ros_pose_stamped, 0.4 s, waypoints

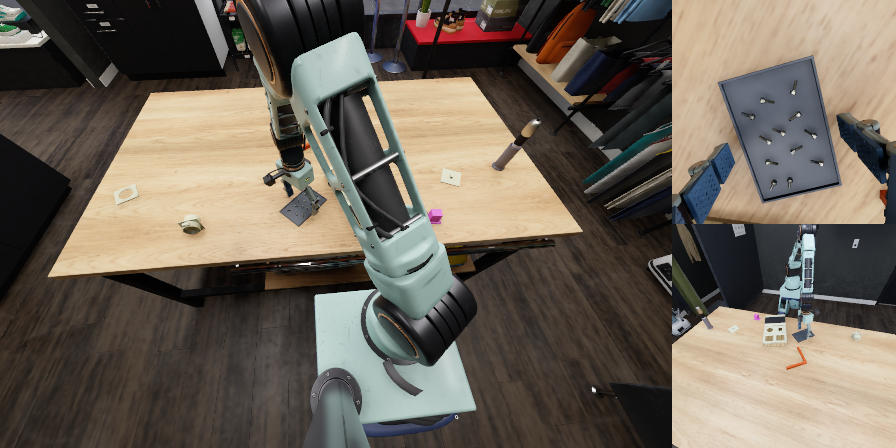R 454 204 788, 0 0 -100, 71 70 0, 110. Base. Camera -13 129 1427, 50 -5 -87, -9 -100 0
pose: {position: {x: 0.4543, y: 0.2039, z: 0.7884}, orientation: {x: -0.385, y: -0.923, z: 0.001, w: 0.001}}
gripper: {position: 0.1097}
base: {forward: 0.0000, left: 0.0000, turn_left: 0.000}

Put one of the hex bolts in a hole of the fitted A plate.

pose: {position: {x: 0.4547, y: 0.2034, z: 0.8344}, orientation: {x: -0.381, y: -0.925, z: 0.002, w: 0.000}}
